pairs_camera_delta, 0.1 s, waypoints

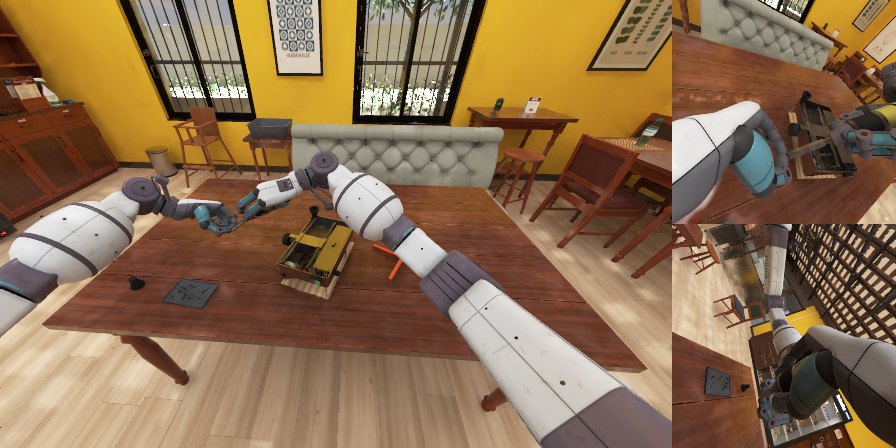R -248 -32 661, -75 42 50, -52 8 -85, 24, tips 21 30 153, 33 74 154, 9 74 154. L -335 26 721, 72 69 3, -28 33 -90, 0, tips 24 -49 133, 28 -65 136, 9 -56 78. Base. Head 0 38. Camera 660, 0 -79 -62

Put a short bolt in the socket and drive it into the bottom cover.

R: position x=+0 y=+0 z=-1 rotation rx=+0.2 ry=+0.1 rz=-0.4 grip=-15 thumb thumb_x=+3 thumb_y=+20 thumb_z=-5 index index_x=-3 index_y=-15 index_z=-6 middle middle_x=+0 middle_y=-9 middle_z=-4 | L: position x=+0 y=+0 z=-1 thumb thumb_x=+2 thumb_y=-5 thumb_z=-3 index index_x=+1 index_y=+4 index_z=-3 middle middle_x=+0 middle_y=+0 middle_z=+0 | base forward=+0 left=+0 turn_left=+0.0 | head pan=-0.1 tilt=+0.1
